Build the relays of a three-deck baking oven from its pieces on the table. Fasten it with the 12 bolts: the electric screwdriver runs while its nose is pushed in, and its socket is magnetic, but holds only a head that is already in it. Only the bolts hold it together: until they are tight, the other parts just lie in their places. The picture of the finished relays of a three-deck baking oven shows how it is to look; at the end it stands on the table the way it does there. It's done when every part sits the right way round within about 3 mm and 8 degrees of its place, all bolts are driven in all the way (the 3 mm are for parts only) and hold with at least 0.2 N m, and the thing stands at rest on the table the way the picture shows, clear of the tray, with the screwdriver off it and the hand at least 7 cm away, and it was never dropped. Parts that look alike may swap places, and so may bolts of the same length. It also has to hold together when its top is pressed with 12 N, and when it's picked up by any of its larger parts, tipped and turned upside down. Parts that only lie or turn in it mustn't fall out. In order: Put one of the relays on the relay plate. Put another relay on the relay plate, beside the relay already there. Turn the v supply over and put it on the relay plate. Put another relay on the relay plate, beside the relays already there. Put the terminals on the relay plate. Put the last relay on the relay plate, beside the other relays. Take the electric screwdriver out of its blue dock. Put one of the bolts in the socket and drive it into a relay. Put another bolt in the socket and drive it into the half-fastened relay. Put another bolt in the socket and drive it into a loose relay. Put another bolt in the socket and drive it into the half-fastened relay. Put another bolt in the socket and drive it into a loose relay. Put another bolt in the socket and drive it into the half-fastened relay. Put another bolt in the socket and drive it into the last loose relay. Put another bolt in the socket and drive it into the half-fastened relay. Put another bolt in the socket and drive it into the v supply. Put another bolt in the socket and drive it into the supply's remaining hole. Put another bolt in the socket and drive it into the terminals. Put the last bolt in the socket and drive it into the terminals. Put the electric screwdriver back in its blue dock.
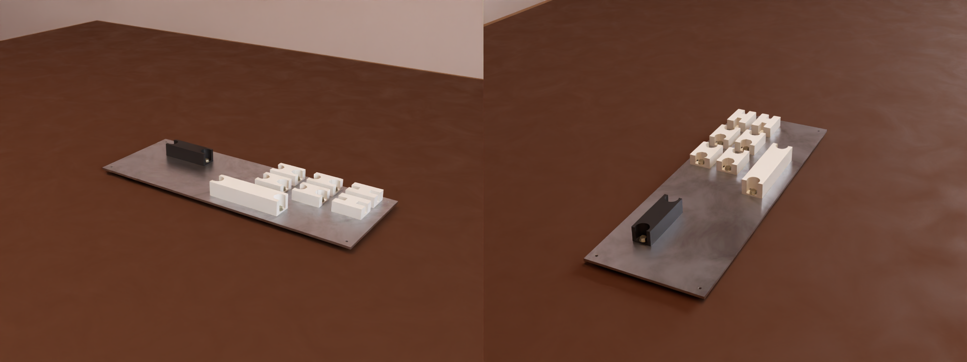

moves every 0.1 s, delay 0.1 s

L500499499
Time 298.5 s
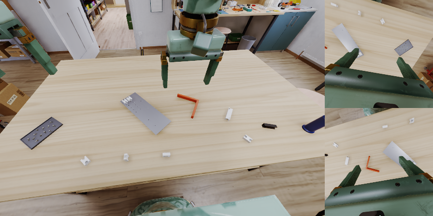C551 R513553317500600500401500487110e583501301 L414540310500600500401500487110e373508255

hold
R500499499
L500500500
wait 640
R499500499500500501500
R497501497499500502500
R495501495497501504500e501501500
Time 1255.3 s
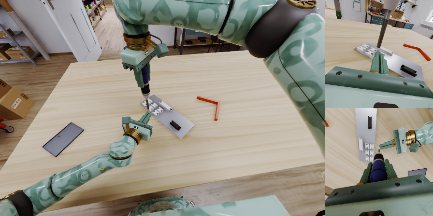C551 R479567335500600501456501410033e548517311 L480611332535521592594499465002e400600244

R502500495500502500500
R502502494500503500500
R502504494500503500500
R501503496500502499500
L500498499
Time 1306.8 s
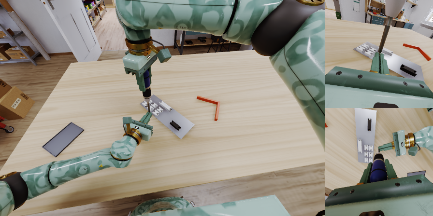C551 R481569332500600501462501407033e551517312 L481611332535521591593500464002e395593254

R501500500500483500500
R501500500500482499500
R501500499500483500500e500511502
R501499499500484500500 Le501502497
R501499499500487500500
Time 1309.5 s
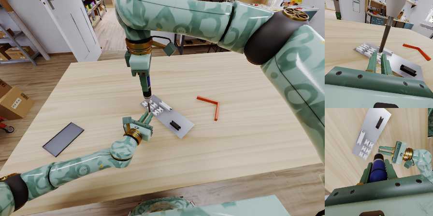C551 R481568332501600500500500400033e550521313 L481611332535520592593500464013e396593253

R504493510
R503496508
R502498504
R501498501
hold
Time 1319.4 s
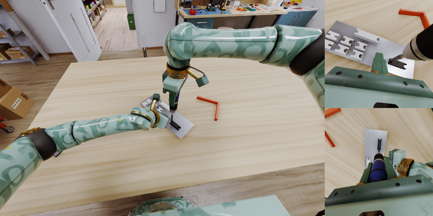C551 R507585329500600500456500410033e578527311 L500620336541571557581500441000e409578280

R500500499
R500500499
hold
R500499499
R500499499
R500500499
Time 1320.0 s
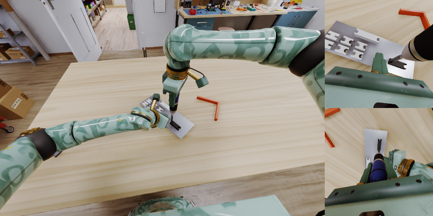C551 R507586328500600500456500410033e578528311 L500620336541571557581500441000e409578280

hold
R500499499
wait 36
L500500499
L501501499
L501503499
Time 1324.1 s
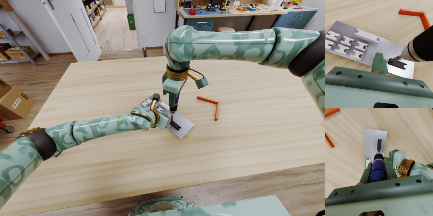C551 R507586328500600500456500410033e578528311 L500620336541571557581500441000e409578280

L500505500
R500500499 L500507501
R500502500 L500507501
R500503500 L500506500
R500504499 L500505500
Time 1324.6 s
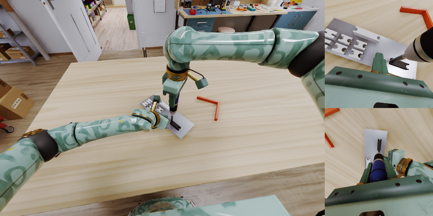C551 R507587329500600500456500410033e578528311 L500623336541571557581500441000e410579280

R500505499 L500504500
R501506499 L500503500
hold
L499503500500500500500
R500504500
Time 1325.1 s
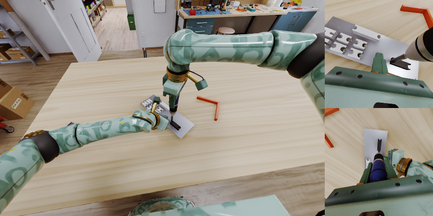C551 R508588329500600501456501410033e578529311 L500625336541571557581500441000e410580280

R500504499
hold
R500504499
hold
R500504500
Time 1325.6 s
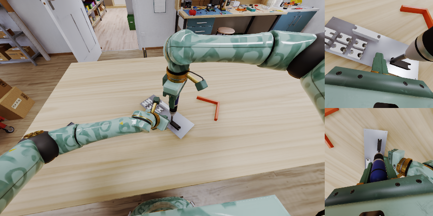C551 R507588329500600501456501410033e578529311 L500624336542570557581500441000e410580280

hold
hold
R500504500
R500505500
hold
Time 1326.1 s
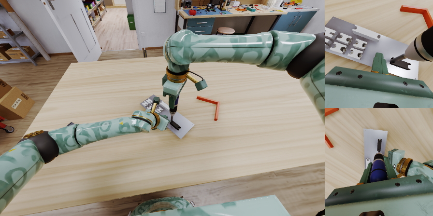C551 R507588329500600501456501410033e578530311 L500624336542570557581500441000e410580280

hold
hold
R500505499
hold
hold
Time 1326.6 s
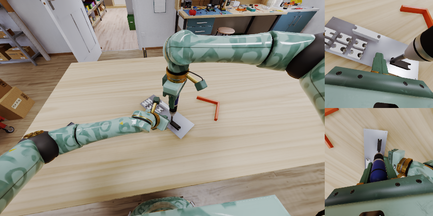C551 R507588329500600501456501410033e578530312 L500624336542570557581500441000e410580280

R500505500499501500500
hold
hold
R501504499
hold
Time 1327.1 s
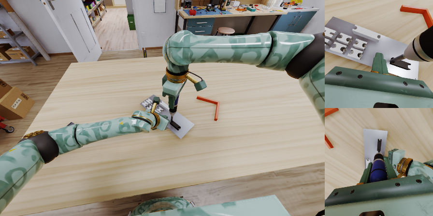C551 R507588329500600501456501410033e578530312 L500624336542570557581500441000e410580280

hold
hold
hold
hold
hold
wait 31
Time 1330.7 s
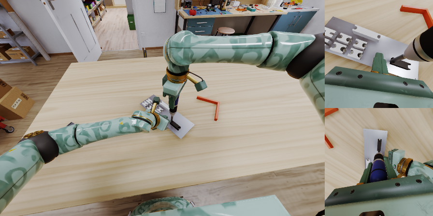C551 R507588329500600501456501410033e578530311 L500624336542570557581500441000e410580280

hold
hold
hold
hold
hold
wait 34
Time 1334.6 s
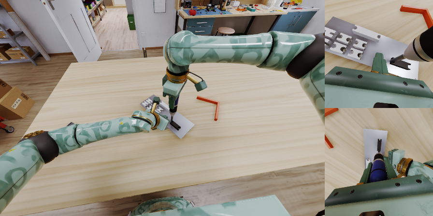C551 R507588329500600501456501410033e578530311 L500624336542570557581500441000e410580280

hold
R501503500
R501501500
R500498499
R500495499
R500492500
R500486500
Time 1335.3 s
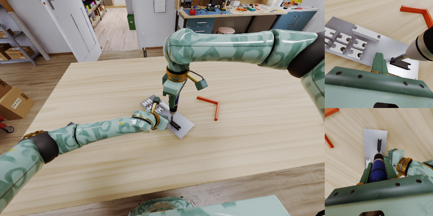C551 R507587328500600501456501410033e578529311 L500624336542570557581500441000e410580279

R500482499
R500485499
R500490499
R500493500
R501494500
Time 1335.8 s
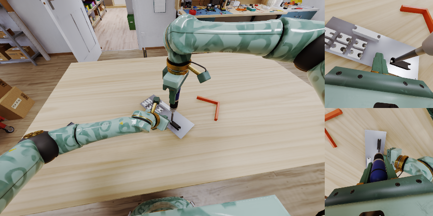C551 R507580328500600500455500410033e578524311 L500624336542570557581500441000e410580279

R502491501
R504486501
R507477502 L499500500
R512469503 L498497501499499500540
R518467504 L495491501499498500540
